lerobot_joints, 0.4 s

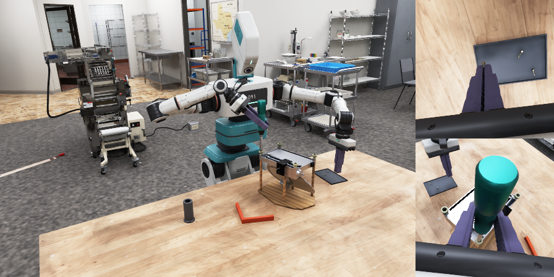R joints 100 69 -71 134 -88 62 26, 436 -127 330, 54 54 -64, 71 -71 0, 31. L joints 81 41 -86 81 -93 84 -58, 539 229 63, 1 -8 -100, -99 14 -2, 2. Torso joints 308. Base. Camera 1533 -942 768, -85 41 -34, 45 89 -5
{"right_j1.pos": 99.9, "right_j2.pos": 69.1, "right_j3.pos": -71.3, "right_j4.pos": 133.7, "right_j5.pos": -87.6, "right_j6.pos": 61.7, "right_j7.pos": 25.7, "right_grip.pos": 24, "left_j1.pos": 81.2, "left_j2.pos": 41.0, "left_j3.pos": -85.7, "left_j4.pos": 81.3, "left_j5.pos": -93.2, "left_j6.pos": 84.0, "left_j7.pos": -58.3, "left_grip.pos": 1, "t1.pos": 308.1, "forward.pos": 0.0, "left.pos": 0.0, "turn_left.pos": 0.0}

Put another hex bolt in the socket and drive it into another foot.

{"right_j1.pos": 104.0, "right_j2.pos": 56.8, "right_j3.pos": -70.3, "right_j4.pos": 128.5, "right_j5.pos": -90.1, "right_j6.pos": 66.2, "right_j7.pos": 33.8, "right_grip.pos": 0, "left_j1.pos": 73.6, "left_j2.pos": 53.3, "left_j3.pos": -72.6, "left_j4.pos": 89.0, "left_j5.pos": -72.8, "left_j6.pos": 73.3, "left_j7.pos": -62.5, "left_grip.pos": 0, "t1.pos": 308.5, "forward.pos": -0.2, "left.pos": 0.0, "turn_left.pos": 0.0}
